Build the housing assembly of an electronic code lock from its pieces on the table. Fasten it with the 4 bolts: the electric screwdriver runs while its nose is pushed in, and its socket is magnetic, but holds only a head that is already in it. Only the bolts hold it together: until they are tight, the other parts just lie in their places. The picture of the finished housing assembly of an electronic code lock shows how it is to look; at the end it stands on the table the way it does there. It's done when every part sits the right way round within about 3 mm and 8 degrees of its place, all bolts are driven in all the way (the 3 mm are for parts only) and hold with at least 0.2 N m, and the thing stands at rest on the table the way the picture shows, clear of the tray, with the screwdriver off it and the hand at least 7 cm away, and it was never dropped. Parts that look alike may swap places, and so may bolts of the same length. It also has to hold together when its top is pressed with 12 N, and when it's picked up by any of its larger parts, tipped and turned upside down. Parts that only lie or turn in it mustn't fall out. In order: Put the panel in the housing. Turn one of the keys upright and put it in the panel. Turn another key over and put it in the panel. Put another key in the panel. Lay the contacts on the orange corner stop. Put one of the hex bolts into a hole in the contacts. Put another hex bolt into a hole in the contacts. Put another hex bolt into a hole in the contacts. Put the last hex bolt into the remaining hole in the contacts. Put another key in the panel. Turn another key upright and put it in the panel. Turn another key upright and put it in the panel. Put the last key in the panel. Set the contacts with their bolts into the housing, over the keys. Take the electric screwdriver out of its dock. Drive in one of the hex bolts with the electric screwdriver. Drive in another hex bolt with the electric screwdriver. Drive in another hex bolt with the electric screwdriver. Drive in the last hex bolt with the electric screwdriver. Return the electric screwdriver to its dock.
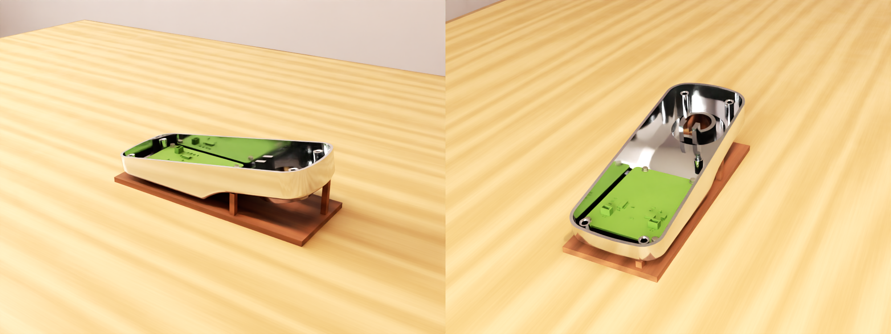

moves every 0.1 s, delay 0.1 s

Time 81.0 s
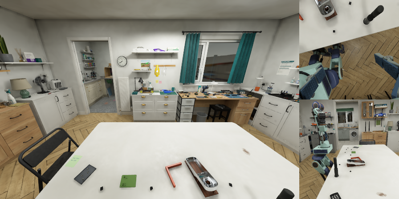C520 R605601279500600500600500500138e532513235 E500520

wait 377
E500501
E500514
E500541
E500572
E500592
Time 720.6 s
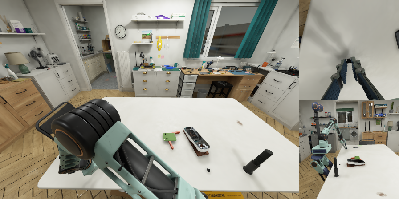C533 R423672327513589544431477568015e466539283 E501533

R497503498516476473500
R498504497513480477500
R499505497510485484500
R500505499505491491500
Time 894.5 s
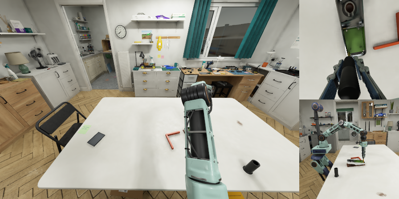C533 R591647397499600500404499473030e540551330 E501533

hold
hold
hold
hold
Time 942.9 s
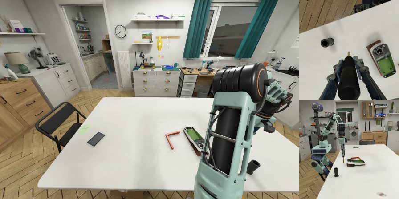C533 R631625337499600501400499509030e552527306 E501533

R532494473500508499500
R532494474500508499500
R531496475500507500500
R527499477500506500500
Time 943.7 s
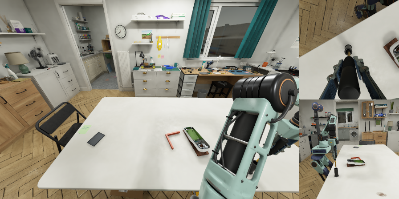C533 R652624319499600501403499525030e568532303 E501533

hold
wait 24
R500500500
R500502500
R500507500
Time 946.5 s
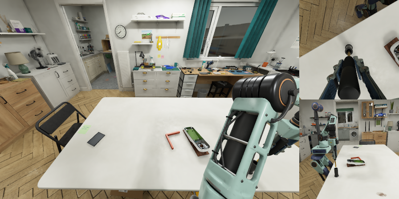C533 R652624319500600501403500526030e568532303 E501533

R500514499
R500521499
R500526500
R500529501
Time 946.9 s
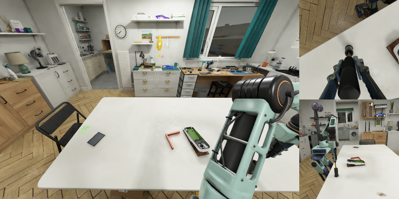C533 R652631319500600501403499526030e569534305 E501533

R500529501
R500527500
R500522500
R500517500
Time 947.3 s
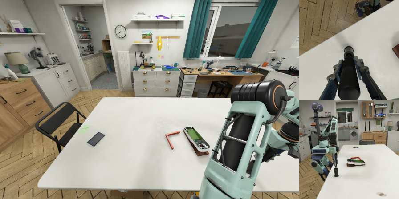C533 R652644320500600501403499526030e572538307 E501533

R500513499
R499510500
R499505500
R499502500
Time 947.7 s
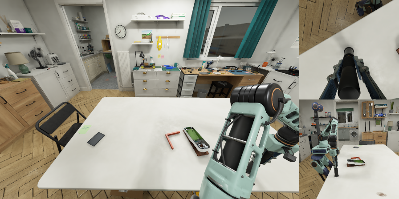C533 R652649320500600501403499526030e573541308 E501533

R500500500
hold
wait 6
R500500500500500500520
hold
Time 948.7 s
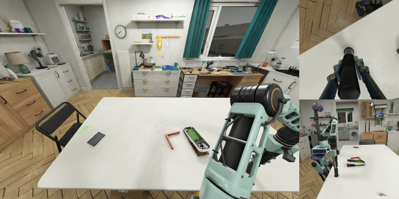C533 R652650319500600501403499526030e573541309 E501533

hold
hold
hold
R499496500
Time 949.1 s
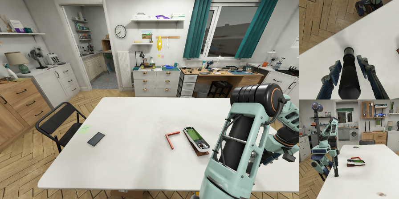C533 R652650320500600501403500526050e574541309 E501533

R499491500
R499483500
R500476500
R500468500
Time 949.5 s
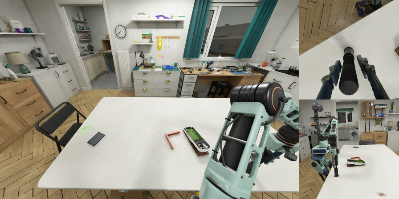C533 R652646319500600501403500526050e572539308 E501533

R500463500
R500460500
R500461500
R500464500
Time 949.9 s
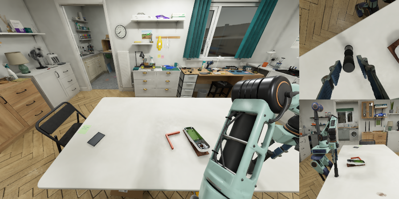C533 R652631320500600501403500526050e569534305 E501533

R500469501
R500478501
R500485500
R501492499
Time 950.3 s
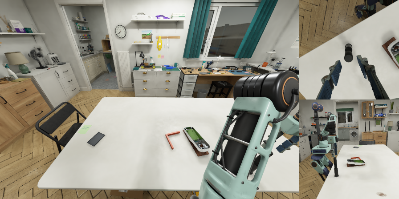C533 R652617320500600501403500526050e567530302 E501533

R501497499
hold
hold
hold
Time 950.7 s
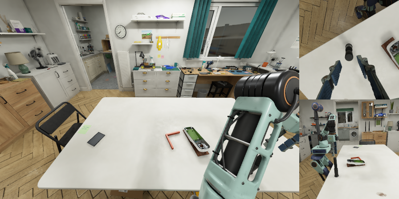C533 R652615319500600501403500526050e567530301 E501533

hold
hold
hold
hold
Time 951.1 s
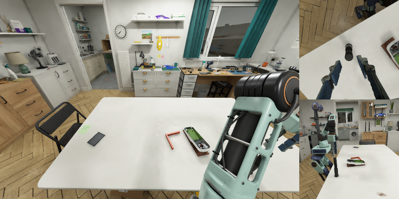C533 R652615320500600501403500526050e567530301 E501533

hold
hold
hold
hold
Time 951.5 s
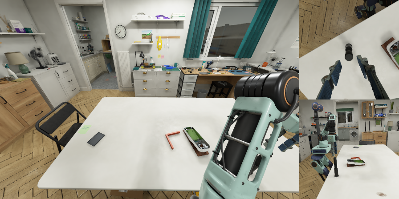C533 R652615320500600501403500526050e567530301 E501533

done
